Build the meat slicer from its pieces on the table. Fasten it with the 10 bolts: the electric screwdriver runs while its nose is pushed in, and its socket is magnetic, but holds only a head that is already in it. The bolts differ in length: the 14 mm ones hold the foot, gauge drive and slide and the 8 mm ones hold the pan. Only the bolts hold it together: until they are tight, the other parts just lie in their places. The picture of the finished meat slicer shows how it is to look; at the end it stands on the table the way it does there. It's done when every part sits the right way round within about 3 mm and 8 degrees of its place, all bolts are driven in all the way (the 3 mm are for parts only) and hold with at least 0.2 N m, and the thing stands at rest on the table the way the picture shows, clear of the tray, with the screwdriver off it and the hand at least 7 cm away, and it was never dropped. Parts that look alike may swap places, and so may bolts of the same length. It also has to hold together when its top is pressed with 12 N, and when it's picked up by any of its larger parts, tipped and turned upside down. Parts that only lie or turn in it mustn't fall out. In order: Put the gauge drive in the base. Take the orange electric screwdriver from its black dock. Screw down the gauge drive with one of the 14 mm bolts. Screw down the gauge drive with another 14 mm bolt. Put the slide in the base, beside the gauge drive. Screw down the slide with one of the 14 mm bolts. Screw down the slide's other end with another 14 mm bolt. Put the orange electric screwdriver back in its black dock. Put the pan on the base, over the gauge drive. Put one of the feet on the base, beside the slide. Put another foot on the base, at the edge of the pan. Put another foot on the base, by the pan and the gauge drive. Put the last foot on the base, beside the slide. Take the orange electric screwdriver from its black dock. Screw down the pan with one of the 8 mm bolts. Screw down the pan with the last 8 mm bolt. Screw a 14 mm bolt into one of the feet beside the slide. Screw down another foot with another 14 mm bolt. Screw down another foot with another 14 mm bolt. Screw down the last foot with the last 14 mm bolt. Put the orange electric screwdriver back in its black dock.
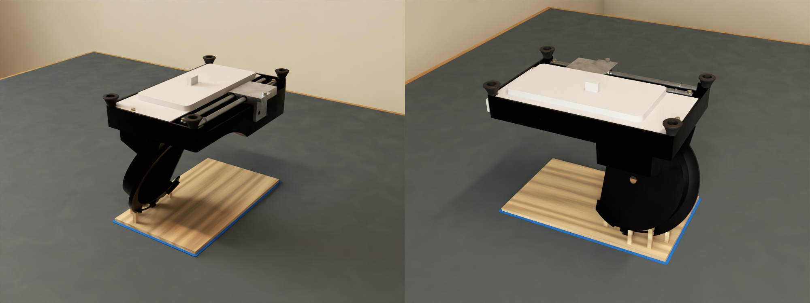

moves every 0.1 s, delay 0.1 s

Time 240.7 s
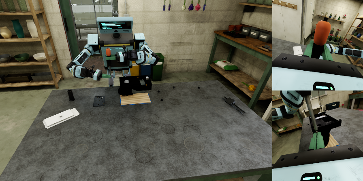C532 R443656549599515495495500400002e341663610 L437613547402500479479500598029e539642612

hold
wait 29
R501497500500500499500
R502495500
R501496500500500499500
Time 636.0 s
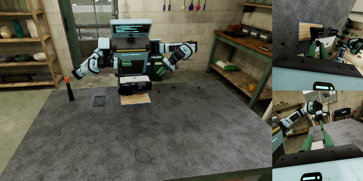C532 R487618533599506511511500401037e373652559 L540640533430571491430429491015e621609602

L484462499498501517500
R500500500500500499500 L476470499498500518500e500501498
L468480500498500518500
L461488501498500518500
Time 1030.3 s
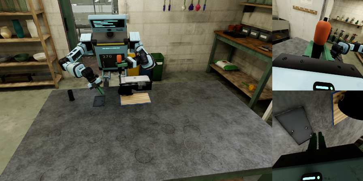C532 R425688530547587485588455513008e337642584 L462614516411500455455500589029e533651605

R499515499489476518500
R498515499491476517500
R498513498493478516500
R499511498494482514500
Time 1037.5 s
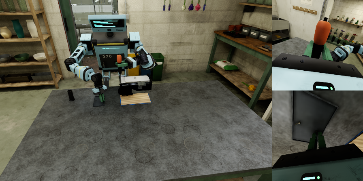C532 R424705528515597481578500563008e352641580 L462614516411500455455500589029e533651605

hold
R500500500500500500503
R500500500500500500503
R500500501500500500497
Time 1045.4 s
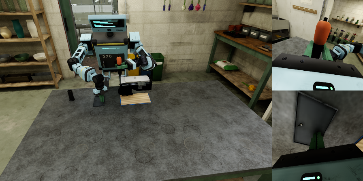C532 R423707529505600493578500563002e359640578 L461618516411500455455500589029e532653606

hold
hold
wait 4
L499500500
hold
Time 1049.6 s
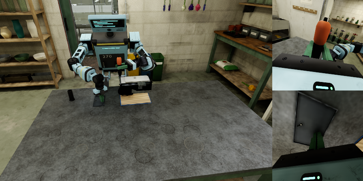C532 R423706529505600493578501563002e359640578 L461619516411499455455500589029e532654606

hold
hold
L499506499
hold
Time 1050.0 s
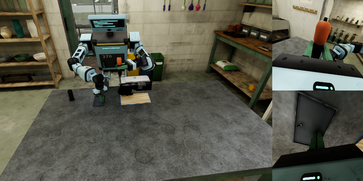C532 R423706529505600493578501563002e359640578 L461619516411499455455500589029e532654606

hold
hold
hold
hold
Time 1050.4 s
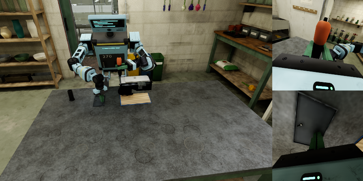C532 R423706529505600493578501563002e359640578 L461619516411500455455500589029e532654606

hold
hold
hold
hold
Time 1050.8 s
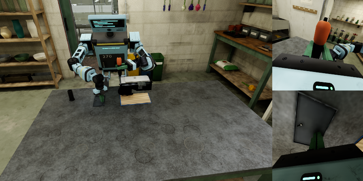C532 R423706529505600493578501563002e359640578 L461619516411500455455500589029e532654606

L500506500
hold
hold
hold
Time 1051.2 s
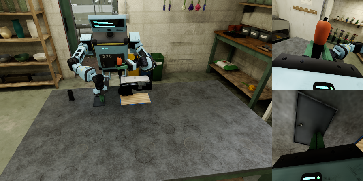C532 R423706529505600493578501563002e359640578 L461620516411499455455500589029e532654607

L499506499
hold
hold
hold
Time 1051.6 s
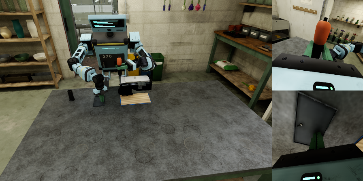C532 R423706529505600493578501563002e359640578 L461620516411499455455500589029e532654607

hold
L500506499
hold
hold
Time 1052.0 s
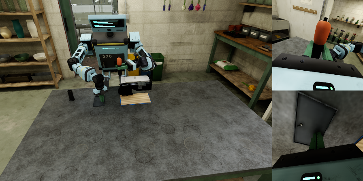C532 R423706529505600493578501563002e359640578 L461620516411499455455500589029e532654607

hold
hold
hold
L499506499
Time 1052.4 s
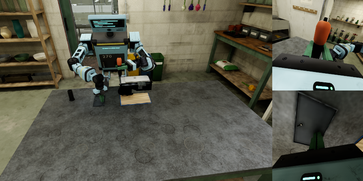C532 R423706529505600493578501563002e359640578 L461620516411499455455500589029e532654607

hold
hold
hold
hold
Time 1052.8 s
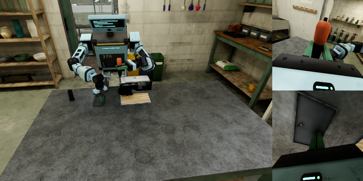C532 R423706529505600493578501563002e359640578 L461620516411500455455500589029e532654607

hold
hold
L500506499
hold
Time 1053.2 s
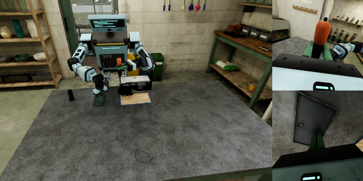C532 R423706529505600493578501563002e359640578 L461620516411499455455500589029e532654607

hold
hold
hold
hold
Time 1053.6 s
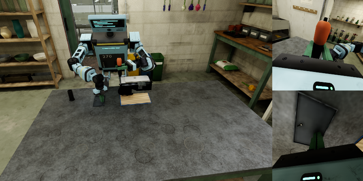C532 R423706529505600493578501563002e359640578 L461620516411499455455500589029e532655607

hold
L499506499
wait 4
Le503499501
hold
hold
hold
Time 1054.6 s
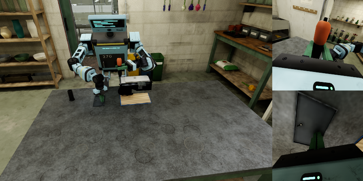C532 R423706529505600493578501563002e359640578 L461620516411499455455500589029e533654607

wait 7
R500499500
R500496500 L499505500
R500492499500502499500 L499503500
R501488499500504498500 L500500500
R502486500501509494500 L500497500
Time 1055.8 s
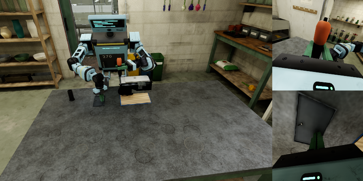C532 R423704529506600492579500561002e358639578 L461620516411499455455500589029e533653607

R502484502502515491500 L500495500
R503484503504520487500 L499490501500500500500
R504485503505524484500 L498483502
R504486503507526483500 L491484505500502500500
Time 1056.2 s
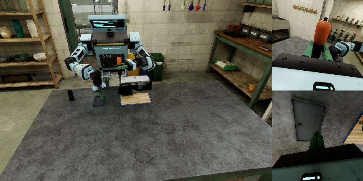C532 R424698530518598493589487544002e352639579 L461618516411500455455500589029e533652606

R503485503509527482500 L481488509500504500500
R503485503510526482500 L470493514500506500500
R504485503512525482500 L461497518500508500500
R504484503514525482500 L457500520500509500500
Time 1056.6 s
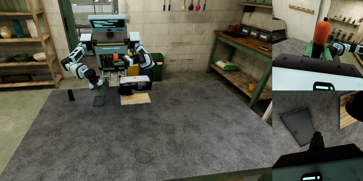C532 R426690531543590493590457498002e341643583 L451613521408500461461500592029e530650603

R504483503515524482500 L456500521500510501500
R504484503516522483500 L458501521500509500500
R504484503517521483500 L462502519500508500500
R504483502519521482500 L472501515500506500500
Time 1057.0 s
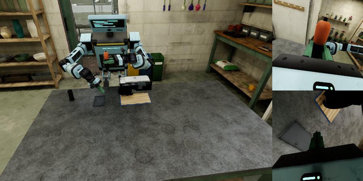C532 R428684532561579493571442461002e336646586 L434613529404500473473500596029e524651601

R504483503521519482500 L482501509500504500500
R503482503522517483500 L491500505
R503481503522516483500
R503482503523515483500
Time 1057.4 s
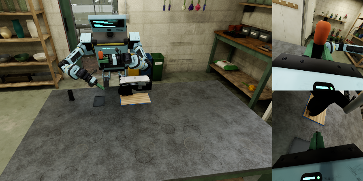C532 R429676533579562494538445426002e331650590 L425613534402500479479500598029e519651599

R503482502525514482500
R503482502526512483500
R502483503525510484500e495508507
R501483503521508486500 L500499500
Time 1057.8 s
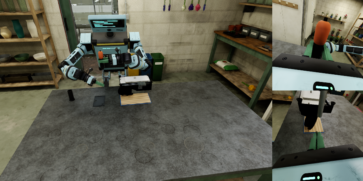C532 R430668534591541495508472404002e329655594 L425614534402500479479500598029e519651599

R501483502518506488500
R501484501512504492500
R500487501506502496500
R500490501
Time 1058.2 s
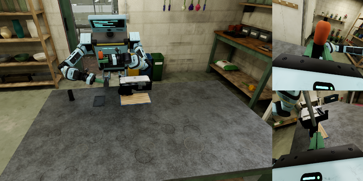C532 R431660535597525495495498400002e328657596 L425613534402500479479500598029e519651599

R500493500
R500496500500500500500
hold
hold
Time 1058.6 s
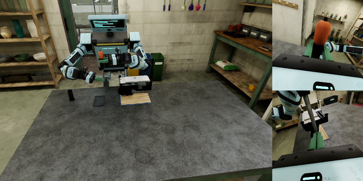C532 R431657535597524495494500400002e327656595 L425613534402500479479500598029e519651599

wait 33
R500499500
R500497500
R500495500
R500495500
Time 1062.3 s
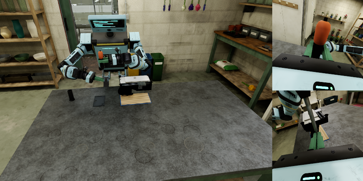C532 R431656535597524495494500400002e327655595 L425613534402500479479500598029e519651599

R500497500
hold
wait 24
R500499501
R500497501
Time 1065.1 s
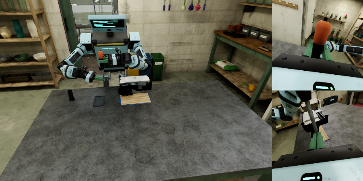C532 R431655535597524495494500400002e327655595 L425613534402500479479500598029e519651599

R500496500
R500494500
R500494500
hold
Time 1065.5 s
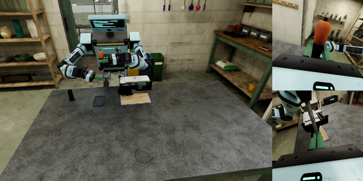C532 R431654535597525495494500400002e327654595 L425613534402499479479500598029e519651599

hold
hold
hold
R500498500500500499500
hold
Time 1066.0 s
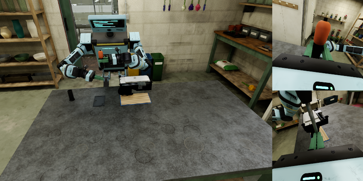C532 R431654535597525495494500400001e327654595 L425613534402499479479500598029e519651599

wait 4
R500500501
R500502501500500499515
R500503500500500499511
R500503500
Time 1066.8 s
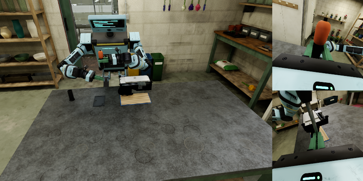C532 R431654535597524495494500400011e327654595 L425613534402500479479500598029e519651599

R500504500
R500503500
R498503500
R495505501
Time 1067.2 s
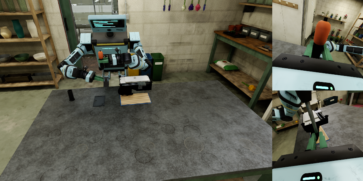C532 R431655535597523495494500400012e327655595 L425614534402500479479500598029e519652599

R492506501
R490505501
R490504500
R491503500
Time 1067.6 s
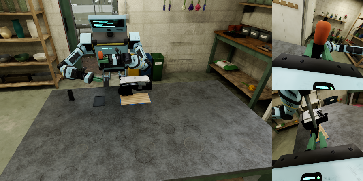C532 R427657535597524495494500400012e325656597 L425614534402500479479500598029e519651599

hold
hold
R500500500
hold
hold
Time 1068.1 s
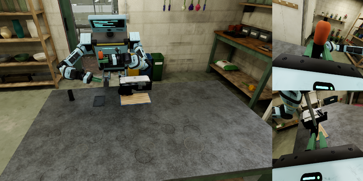C532 R425658535597524495494500400012e324656598 L425613534402500479479500598029e519651599

hold
hold
hold
hold
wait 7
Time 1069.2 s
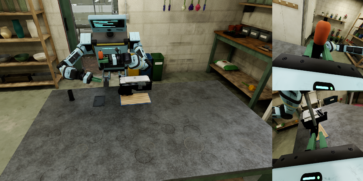C532 R425658535597524495494500400012e324656598 L425613534402500479479500598029e519651599

hold
hold
hold
hold
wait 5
